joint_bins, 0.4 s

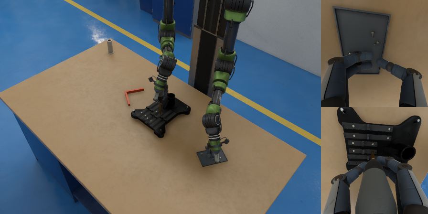R joints -43 -3 105 -22 -73 -146, 402 31 164, -6 -4 -100, -99 -16 6, 19, tips 0 -23 144, 12 13 146, -12 13 147. L joints 27 -2 79 -35 -42 -128, 437 455 20, 4 7 -100, 51 86 9, 6, tips 0 12 129, 12 -11 131, -12 -11 131. Torso joints 748. Base. Camera 1298 857 1330, -52 -48 -71, -69 72 2

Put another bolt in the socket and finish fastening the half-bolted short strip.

128 127 129 128 128 128 8 128 128 128 128 128 128 128 128 128 128 128 128 128 128 128 14 128 128 128 128 128 128 128 128 128 128 128 128 128
